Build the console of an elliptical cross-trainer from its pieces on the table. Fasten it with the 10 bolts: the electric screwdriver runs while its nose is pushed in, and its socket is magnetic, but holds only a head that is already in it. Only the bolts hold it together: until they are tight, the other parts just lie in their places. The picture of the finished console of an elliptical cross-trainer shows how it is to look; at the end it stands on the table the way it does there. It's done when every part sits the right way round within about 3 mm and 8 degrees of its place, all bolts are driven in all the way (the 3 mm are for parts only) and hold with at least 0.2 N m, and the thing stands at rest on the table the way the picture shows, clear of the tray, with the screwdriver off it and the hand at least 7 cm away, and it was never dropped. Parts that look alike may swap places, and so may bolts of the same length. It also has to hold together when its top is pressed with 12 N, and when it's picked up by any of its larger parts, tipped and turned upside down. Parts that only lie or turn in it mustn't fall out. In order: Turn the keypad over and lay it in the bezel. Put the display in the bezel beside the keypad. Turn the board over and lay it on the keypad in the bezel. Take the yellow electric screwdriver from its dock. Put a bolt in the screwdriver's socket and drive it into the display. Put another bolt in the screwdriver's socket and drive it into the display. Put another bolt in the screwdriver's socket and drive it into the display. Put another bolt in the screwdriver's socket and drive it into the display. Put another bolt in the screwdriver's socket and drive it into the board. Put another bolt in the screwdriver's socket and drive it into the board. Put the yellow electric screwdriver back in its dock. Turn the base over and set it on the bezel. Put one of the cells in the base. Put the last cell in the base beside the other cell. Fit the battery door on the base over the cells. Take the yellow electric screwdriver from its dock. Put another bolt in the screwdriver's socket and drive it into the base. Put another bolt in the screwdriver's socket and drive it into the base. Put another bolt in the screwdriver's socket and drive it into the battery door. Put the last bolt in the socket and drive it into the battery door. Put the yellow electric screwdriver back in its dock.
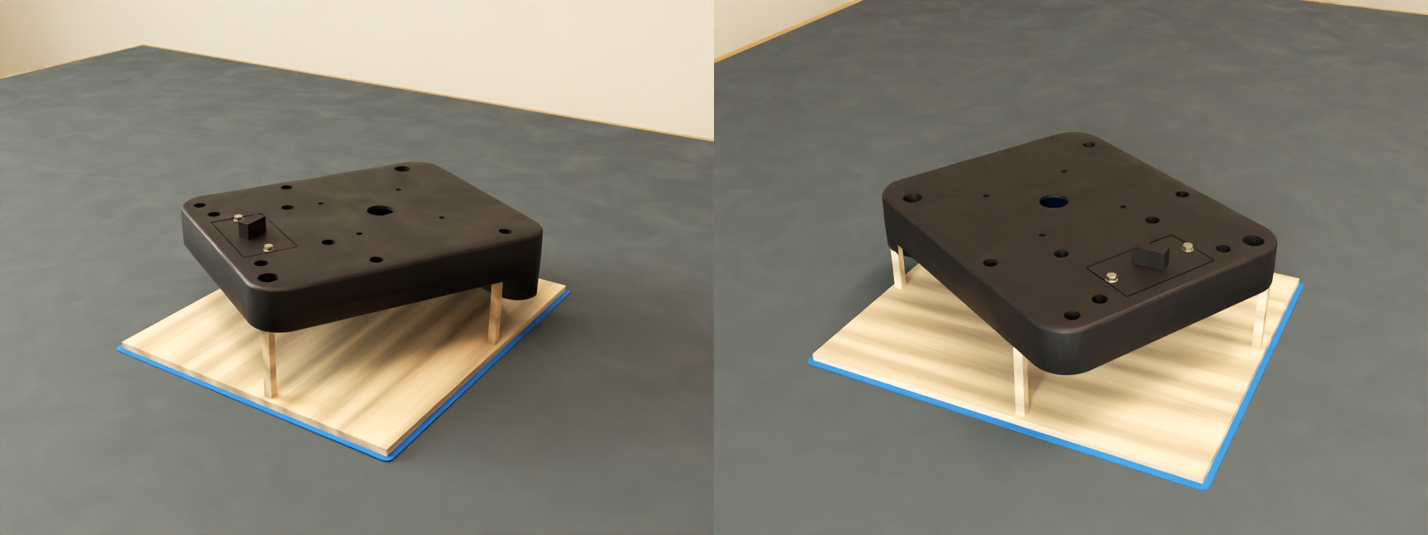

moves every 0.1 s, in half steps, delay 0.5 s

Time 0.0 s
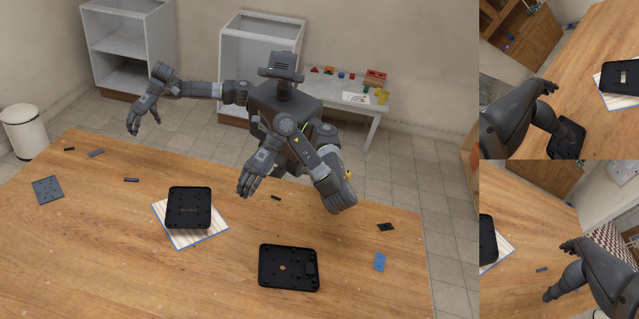C540 R420709543500600500430500429096t515488623i521606624m504606625r487607622l472604602e433710622 L520703465501600500570499571096t515512623i521394624m504394625r487393622l472396602e592706457

R503498501 L503498501
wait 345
R503492501 L503492501
R503476503e504472509 L503478503e501482504
R504456505498500501500e511446517 L504458505499500503500e502466510
R504438505e515424522 L505440507e504450516
R504436505e517420517 L504436505e503446518
R503436501e518418512 L503436501e501444519
R499440498e517422511 L499440496e498446518
R499446496e516430507 L499446496e498452518
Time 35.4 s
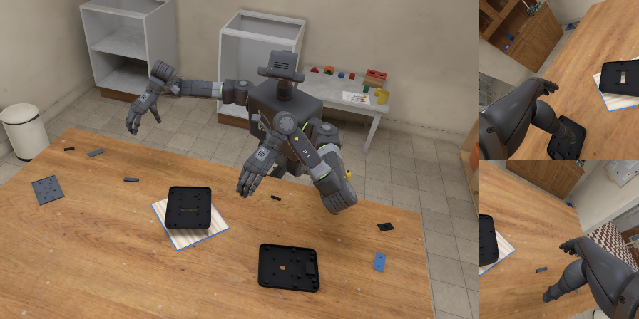C540 R420705543500600500430500429096t515488623i521606624m504606625r487607622l472604602e434705623 L520699466500600500570500571096t515512623i521394624m504394625r487393622l472396602e592703458

R499460498e513448506 L499460498499500498500e498464516
R500476500 L500476500
R500492500500500500500 L500492500
Re503496501 L500500500502500499500
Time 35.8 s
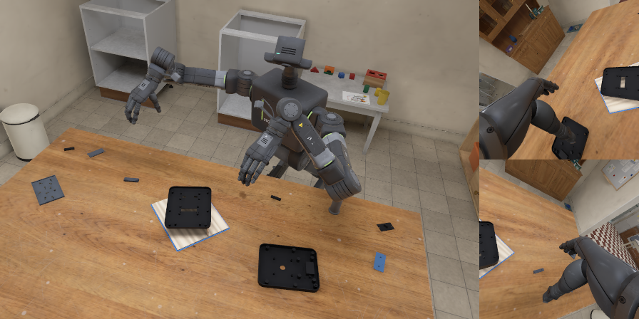C540 R420693544500600500430500429096t515488623i521606624m504606625r487607622l472604602e437689626 L520686466500600500570500571096t515512623i521394624m504394625r487393622l472396602e592692461

Le500500504
hold
hold
hold
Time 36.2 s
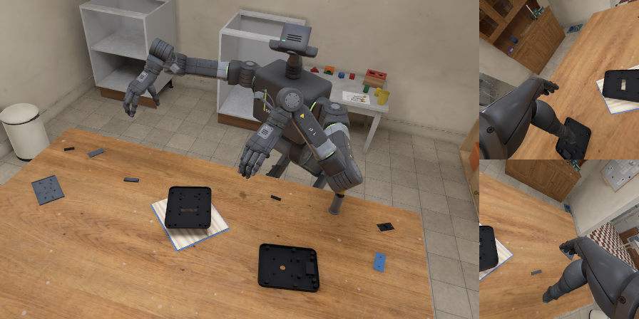C540 R420688544500600500430500429096t515488623i521606624m504606625r487607622l472604602e438682627 L520682466501600500570500571096t515512623i521394624m504394625r487393622l472396602e591687462

hold
hold
L503498501
hold
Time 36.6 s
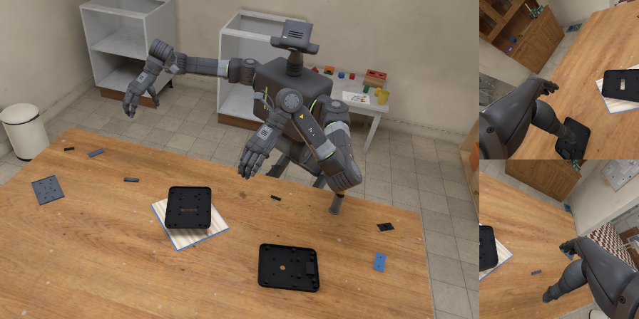C540 R420688543500600500430500429096t515488623i521606624m504606625r487607622l472604602e439682627 L520682466501600501571499571096t515512623i521394624m504394625r487393622l472396602e591687463

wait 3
R505496502496500495500 L503498501
R511492500490498487500 L503500503498502501500e510496498
R519486499482496475500 L505500502498504501500
R527480498472492466500 L506502504500504500500e520490497
R533478496465492460500 L508502503500506500500
R532478494463492454500 L508502503500506500500e523490500
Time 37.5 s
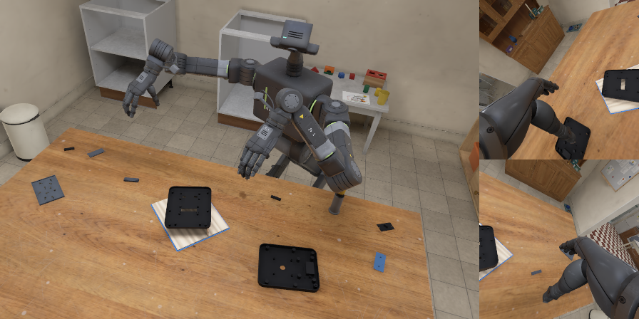C540 R420688543500600500430500429096t515488623i521606624m504606625r487607622l472604602e439682628 L520682465501600500570499571096t515512623i521394624m504394625r487393622l472396602e591687463

R532476494463492450500 L508500503501506502500
R530474495463492448500 L507502502501506502500e525490499
R529478497467494448500 L510508503500508500500
R525476497469496448500 L510506503500510500500e525492499
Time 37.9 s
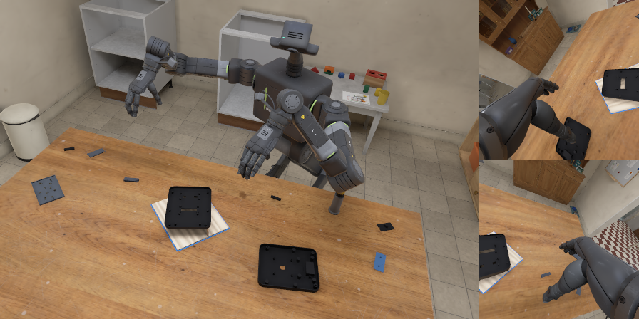C540 R424686542518597486433502426096t515488623i521606624m504606625r487607622l472604602e439685631 L520682466501600500572499569096t515512623i521394624m504394625r487393622l472396602e595686462

R524472501470496445500 L510504505500510500500
R524474506472496444500 L512506504500510500500e529492502
R524472506474498444500 L513506506500510500500
R521474505476498443500 L512506504500510500500
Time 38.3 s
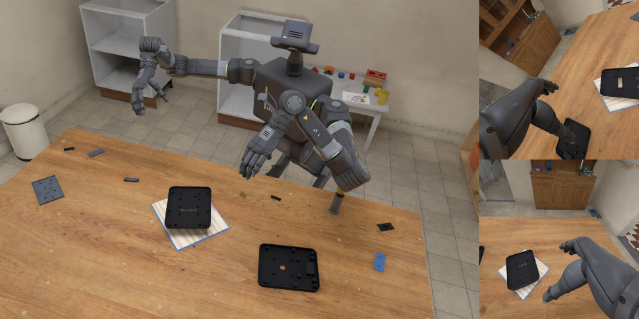C540 R431681540549581466438505422096t515488623i521606624m504606625r487607622l472604602e439691635 L522684466500600500575500566096t515512623i521394624m504394625r487393622l472396602e599685462

R519476504476498443500 L512508504501512502500
R513476506478498442500 L512508504501512502500
R514476508481498441500 L513510506500514500500
R513476510483498440500 L514508508500514500500
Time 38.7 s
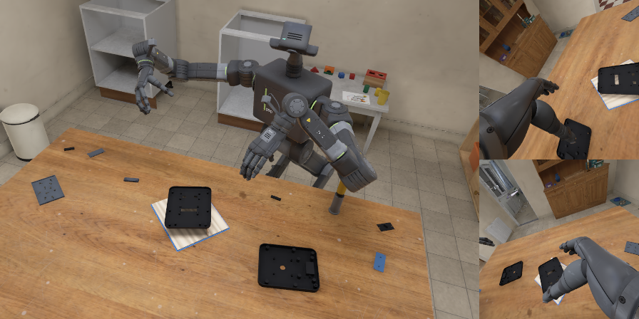C540 R436675540574550455443511419096t515488623i521606624m504606625r487607622l472604602e441697639 L523685467501600500579499561096t515512623i521394624m504394625r487393622l472396602e604684462

R511478511483498440500e516532519 L513508506500514500500
R509478512485496439500 L514510503500512500500
R507480512487496439500 L515510505500512500500
R502482512488496440500 L515512505500512500500
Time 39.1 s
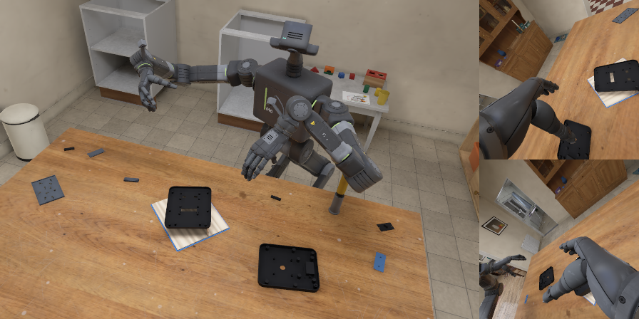C540 R440669541586511451449520416096t515488623i521606624m504606625r487607622l472604602e443705642 L525687467500600500584500555096t515512623i521394624m504394625r487393622l472396602e608686463

R501482513488498440500 L513510506500514500500
R498484511490498440500 L513508506500514500500
R499486513491496439500 L513510506500514500500
R496488512491496439500 L515510505500514500500
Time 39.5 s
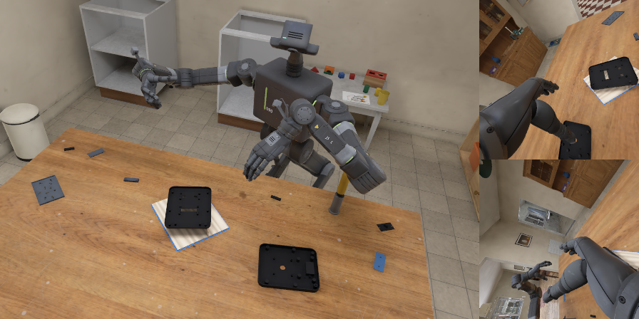C540 R441663543584471453461529413096t515488623i521606624m504606625r487607622l472604602e446711645 L528689468500600500588500547096t515512623i521394624m504394625r487393622l472396602e612687463

R496490512493496438500 L512510504501514502500
R494492511493496438500 L514508503501512502500
R494494511493494438500 L512508504500512500500
R494496511493494438500 L512510504500514500500
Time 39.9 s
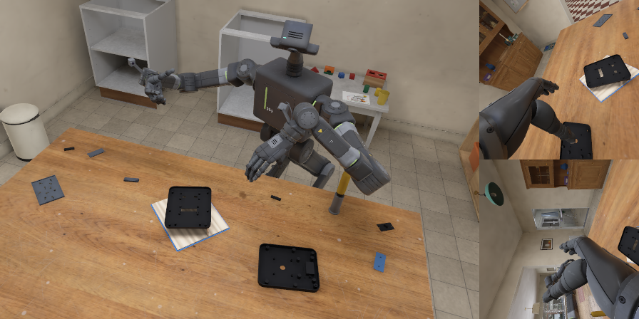C540 R440659545565437458475535410096t515488623i521606624m504606625r487607622l472604602e450718648 L530691469501600500592500539096t515512623i521394624m504394625r487393622l472396602e615689464

R493500509496494439500 L512510504500514500500
R493502509498496439500 L513510506500514500500
R493506509498496439500 L513508506500512500500
R494508511497496437500 L513508506500512500500
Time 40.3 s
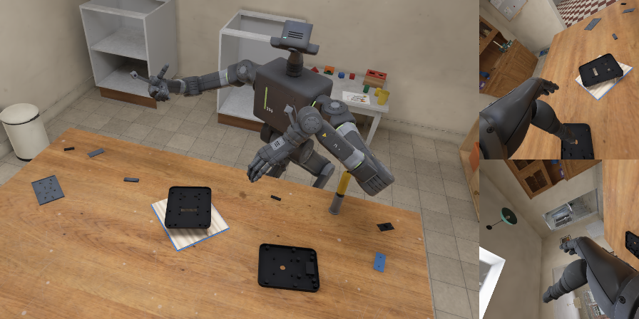C540 R437657547535414463493538408096t515488623i521606624m504606625r487607622l472604602e455725651 L532693470500600500595500530096t515512623i521394624m504394625r487393622l472396602e619690465

R493510509500494438500 L513510506500514500500e512512504
R491510510500494438500 L513510506500514500500
R491514510500494440500 L512510504500514500500
R491514510500496440500 L512508504500512500500
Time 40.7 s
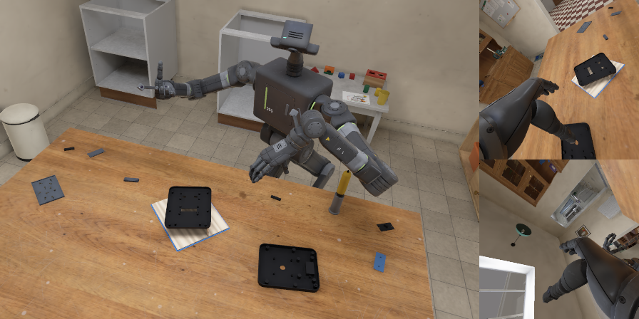C540 R434657549499406465511534407096t515488623i521606624m504606625r487607622l472604602e459729654 L535696470500600500598500521096t515512623i521394624m504394625r487393622l472396602e623691466

R493518509502496439500e507506502 L510510505500512500500
R495518508503496437500 L512510504500512500500
R497522508503496437500 L512510504500514500500
R498524507504498438500 L510508505500512500500
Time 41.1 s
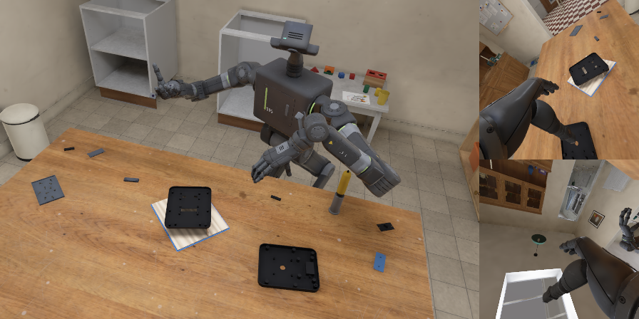C540 R431659551462414465527525407096t515488623i521606624m504606625r487607622l472604602e461731656 L537698471500600500599500512096t515512623i521394624m504394625r487393622l472396602e626693467

R501526508504498438500 L510508505500512500500
R501526508507496440500 L510508503500512500500
R504528509507496440500 L510508503500512500500
R503530507508498439500 L508508503500510500500
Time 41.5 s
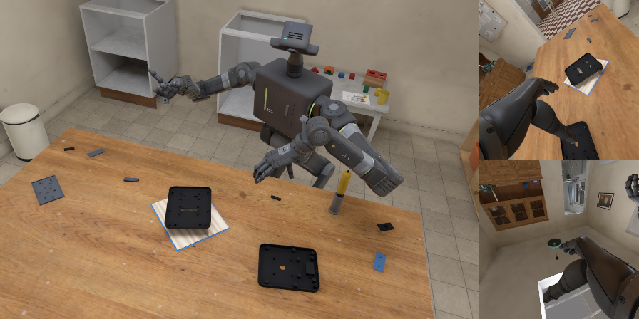C540 R428664552432437463538513408096t515488623i521606624m504606625r487607622l472604602e462732656 L539700472500600499600500504096t515512623i521394624m504394625r487393622l472396602e629694468

R507532508510498438500 L507506502500508500500
R510532509510498438500 L507506502500508500500
R513534510513500439500e479472491 L508506503500510500500
R515534511513500439500 L508506503500510500500
